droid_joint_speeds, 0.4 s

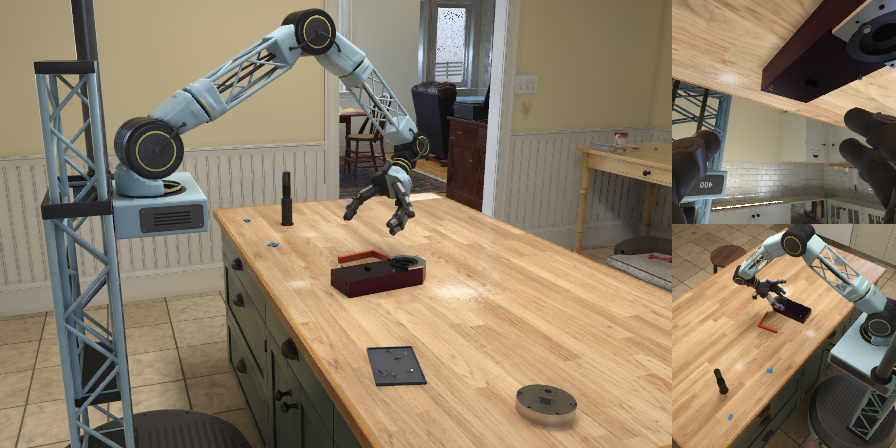R joints -11 53 -2 85 -19 91 72, 632 3 924, -65 -47 -60, 59 -81 0, 110, tips 0 -71 176, 30 62 178, 0 62 178, -30 125 157. Torso joints 505. Camera -13 -1526 1362, 32 91 -26, 94 -33 0

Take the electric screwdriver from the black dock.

[-0.27, -0.26, 0.21, 0.31, -0.18, -0.38, -0.02, 0.47, 0.000, 0.026, 0.000, 0.000, -0.035, 0.000, 0.000, -0.036, 0.000, 0.000, 0.000, 0.000, 0.000]
